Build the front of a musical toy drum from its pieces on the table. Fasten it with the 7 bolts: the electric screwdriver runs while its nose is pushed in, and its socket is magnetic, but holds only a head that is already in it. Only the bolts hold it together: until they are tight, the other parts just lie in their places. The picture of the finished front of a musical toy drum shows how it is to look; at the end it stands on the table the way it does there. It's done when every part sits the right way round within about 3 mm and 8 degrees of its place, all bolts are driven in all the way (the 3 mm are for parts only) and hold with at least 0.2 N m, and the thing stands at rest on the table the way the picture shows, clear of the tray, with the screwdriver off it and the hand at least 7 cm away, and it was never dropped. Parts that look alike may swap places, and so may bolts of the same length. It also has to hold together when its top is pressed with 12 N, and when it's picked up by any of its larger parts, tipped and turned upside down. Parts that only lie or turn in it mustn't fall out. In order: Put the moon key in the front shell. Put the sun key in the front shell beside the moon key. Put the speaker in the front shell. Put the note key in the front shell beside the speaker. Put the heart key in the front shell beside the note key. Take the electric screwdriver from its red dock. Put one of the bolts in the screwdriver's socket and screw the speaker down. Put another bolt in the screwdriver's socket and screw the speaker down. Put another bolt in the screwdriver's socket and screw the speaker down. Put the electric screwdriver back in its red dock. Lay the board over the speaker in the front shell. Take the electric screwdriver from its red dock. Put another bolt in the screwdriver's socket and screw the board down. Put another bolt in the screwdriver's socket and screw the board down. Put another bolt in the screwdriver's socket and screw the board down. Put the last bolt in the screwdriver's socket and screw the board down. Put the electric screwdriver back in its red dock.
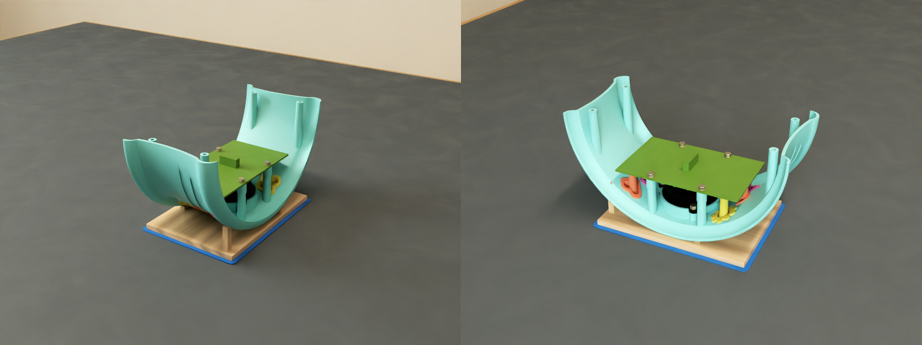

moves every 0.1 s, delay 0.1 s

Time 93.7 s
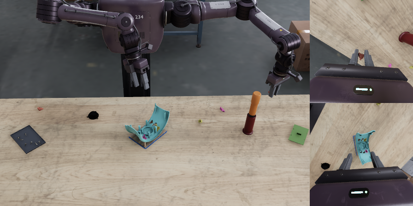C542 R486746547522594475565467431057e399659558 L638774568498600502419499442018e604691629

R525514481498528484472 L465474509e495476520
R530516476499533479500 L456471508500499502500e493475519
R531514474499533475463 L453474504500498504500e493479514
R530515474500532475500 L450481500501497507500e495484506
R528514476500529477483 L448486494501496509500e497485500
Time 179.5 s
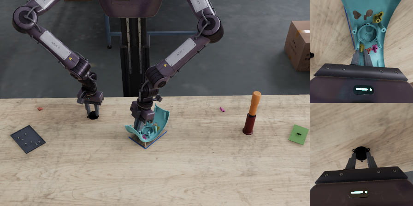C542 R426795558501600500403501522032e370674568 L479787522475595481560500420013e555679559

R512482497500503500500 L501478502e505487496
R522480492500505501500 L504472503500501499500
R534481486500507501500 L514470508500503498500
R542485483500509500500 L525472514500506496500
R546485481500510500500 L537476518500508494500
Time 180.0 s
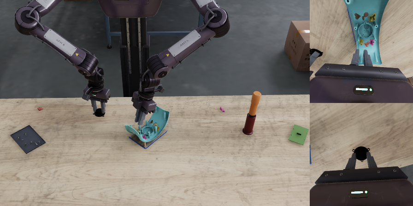C542 R437786553501600500405501531032e374673564 L483774524477596482558498418013e560672558

R547484480500510500500 L543481521500509494500e529478511
R547484480500510500500 L545484522501509493500
R546485480499509500500e541500484 L544485522501510493500
R545486480499509500500 L544484522501510493500
R544486479500510499500 L545482522501510493500
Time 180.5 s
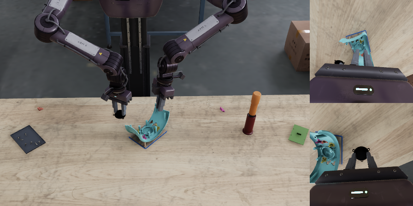C542 R465778541501600499413501550032e399675554 L509763536487598486540492409013e580659568

R543485480500510499500 L546485523501510493500
R542484480499510500500 L546491523501510492500
R542486482499509500500 L545501524501510492500e520491525
R540490484500509499500 L542509523501511493500
R528503489500506499500 L540517522502511493500
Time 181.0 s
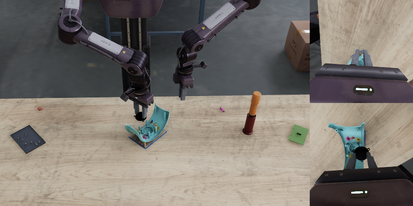C542 R489771530502600500424501565032e422675551 L534761548497599489520490403013e593653584

R514516494499503500500 L540522520503510493500
R503518497 L539525519503509494500
R499513498 L540526519502509494500
R498506500 L540526520502510493500e508510521
L539526520502510493500
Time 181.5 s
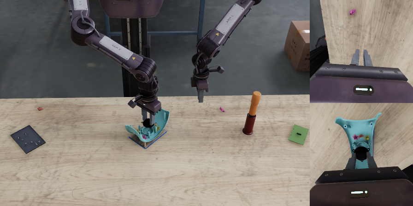C542 R492779527501600499426502567032e429678554 L556775558508599493501493400013e599657595

R499499502500500500500 L538526520502510494500
R498499501 L536524518502509494500e503507513
L532520516502508495500
L526515514501506496500
L517509509500504497500
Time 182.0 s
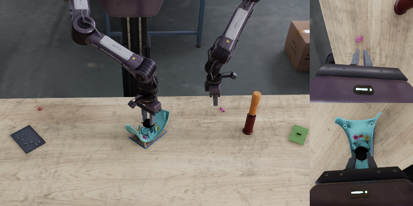C542 R492779527501600499426502567032e429678554 L574787567516599495485498401013e600659601

L510505506500503498500
L504502504
hold
L499499501
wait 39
R499500501
R498503501
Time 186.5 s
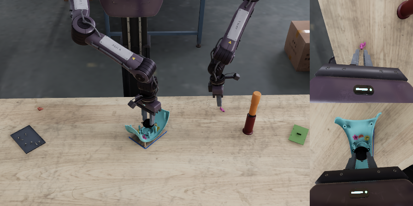C542 R492779527501600499426502567032e429678554 L578790569518598495482498402013e601660603

R497507501
R497513501
R497517501499500501500
R498513502496500504500
R500506502494500505500
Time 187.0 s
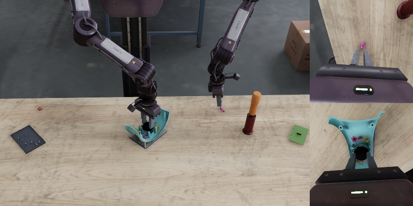C542 R491786527500600498426501567032e433681556 L578789569518598495482498402013e601660603

R500502502494500505500
R499500503494500505500
R499500502
R499500501499500501500
hold
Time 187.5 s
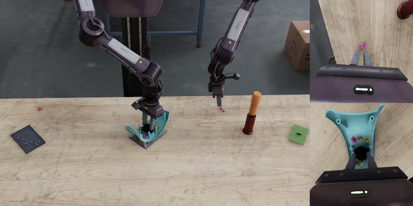C542 R492787528492599489426501567032e436682557 L578790569518598495482498402013e601660603

R498499501
R497500500
hold
R498499500
R498499499501500499500
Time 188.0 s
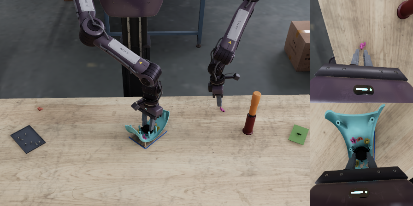C542 R491788527492599489426501567032e436682557 L578789569518598495482498402013e601660603

R499501500503500497500
R500501502504500495500
R500501502504499495500
R499500500504498496500
R498500501504501497500
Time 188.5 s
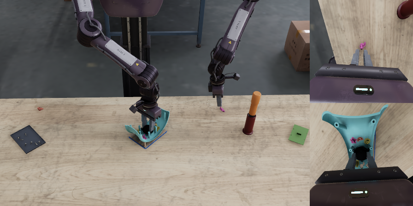C542 R491788527498600496425501566032e433682557 L578789569518598495482498402013e601660603

R498500502503504497500
R499500502502501498500
R499501501501497499500
R499501501500499500500
R497501501499502500500
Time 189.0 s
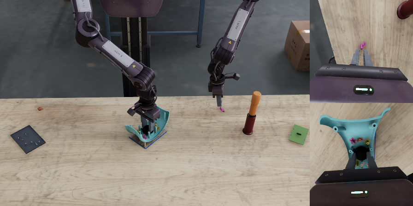C542 R491788527502600500425501567032e433682557 L578789569518598495482498402013e601660603

R498501502
R498502502500500501500
hold
R499502502500499500500
hold
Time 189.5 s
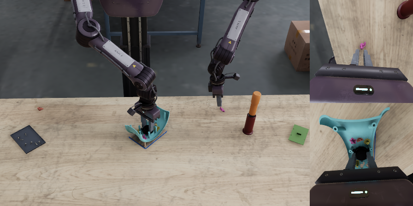C542 R491788527501600499426501567032e433682557 L578789569518598495482498402013e601660603

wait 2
R498501502
R498499502
R499496502
R499494501
R499493501
R499496501
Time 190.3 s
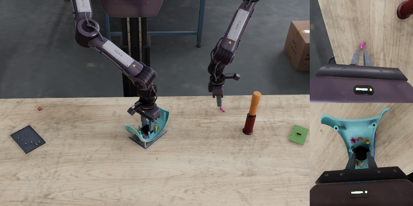C542 R491787527501600500426501567032e432682556 L578790569518598495482498402013e601660603

hold
hold
hold
hold
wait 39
R499498502498500501500
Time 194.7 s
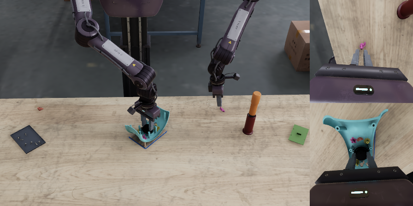C542 R491787527501600500426501567032e432682556 L578790569518598495482498402013e601660603

R499498502496500502500
R500498502496500503500
R501499502496500503500
R500500502496500504500
R500500502495500505500
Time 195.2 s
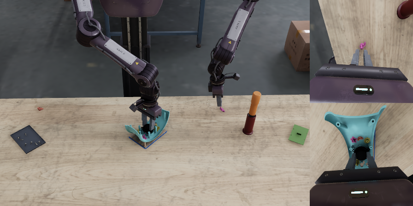C542 R492787528495600493426501567032e434682557 L578790569518598495482498402013e601660603

R500500502496500503500
R500501502498500501500
R498501501
hold
R497499499
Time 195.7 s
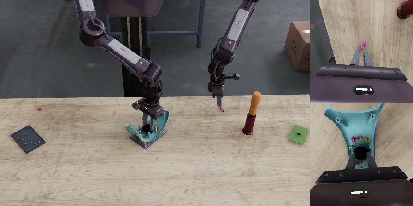C542 R492788528492599489426502567032e436682558 L578789569518598495482498402013e601660603

R497499500
R497499500
R497499500501500500500
R497500500503500498500
R499501501504500496500
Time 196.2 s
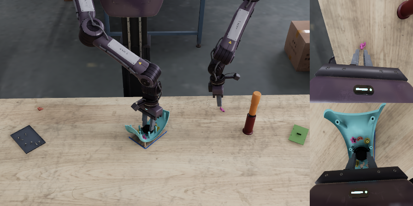C542 R492788527493599491426501567032e436682558 L578790569518598495482498402013e601660603

R499501501504499496500
R500500500504498496500
R499500500504500496500
R498500501503503497500
R498501500502502498500
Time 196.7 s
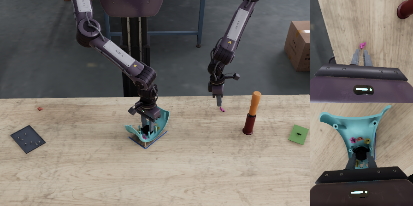C542 R491789527501600499426501567032e433682557 L578789569518598495482498402013e601660603

R499501500501498499500
R499500500500499500500
R498500500499502500500
hold
R499500501499500500500
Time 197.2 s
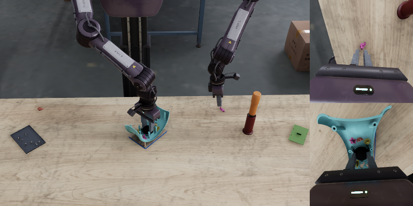C542 R491789527502600500426501568032e433683557 L578790569518598495482498402013e601660603

hold
hold
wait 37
L499501501
L500506500499499501500
L501509500
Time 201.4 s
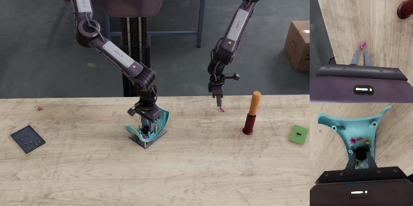C542 R491789527501600500426501568032e433683557 L578790569518598495482498402013e601660603

L500511500499500501500
L499510500499500500500
Le499506499
L500500500
L500499501
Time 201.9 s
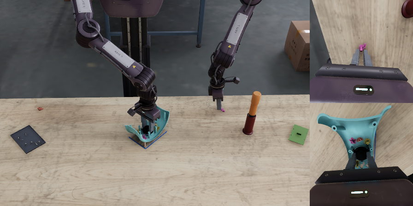C542 R491789527501600500426501568032e432683557 L578795568517598494483497402013e600663601

hold
L499500500
L500500501500500500487
L500500501
hold
hold
